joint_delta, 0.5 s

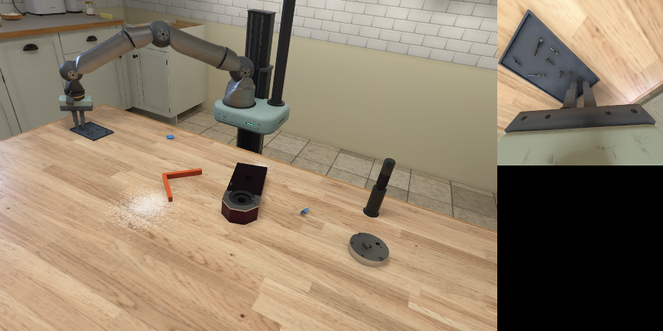R joints 43 62 12 55 -17 62 -76, 586 -440 19, 0 -9 -100, 73 -68 6, 11. Torso joints 430. Base. Camera 1335 671 617, -77 -35 -53, -46 89 8

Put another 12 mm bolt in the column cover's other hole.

R499502499499500499502500
